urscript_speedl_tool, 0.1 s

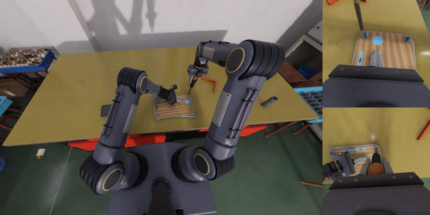R 219 536 526, -1 100 2, 100 0 9, 34. L 147 691 471, 77 64 7, 9 0 -100, 0. Base. Camera 717, 0 86 51, 100 0 0

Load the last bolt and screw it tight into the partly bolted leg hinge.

speedl(in_tool([0.002, -0.001, 0.042, 0.00, 0.00, 0.00]), a=5) # right
rq_move(199) # right
speedl(in_tool([0.000, 0.000, 0.000, 0.00, 0.00, 0.00]), a=5) # left
rq_move(252) # left
set_base([0.000, 0.000, 0.00])
